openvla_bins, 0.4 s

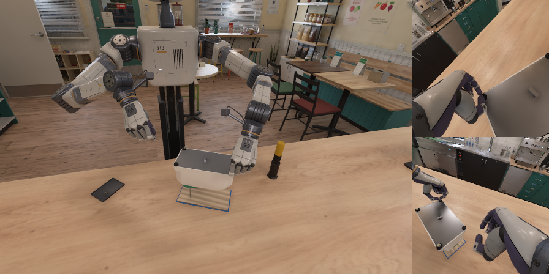R -177 2 706, 39 71 59, 25 53 -81, 6, tips 18 32 106, 18 62 108, 6 43 74, -10 40 66, -21 39 60. L 90 122 704, -19 78 60, 27 -54 79, 0, tips 18 -36 106, 19 -52 107, 7 -45 65, -10 -42 57, -22 -41 52. Base. Camera 687, 2 -84 -55

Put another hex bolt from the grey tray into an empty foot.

128 130 129 128 128 128 18 128 128 128 128 128 128 128 128 128 128 128 128 128 128 128 128 130 129 128 128 128 1 128 128 128 128 128 128 128 128 128 128 128 128 128 128 128 128 128 128
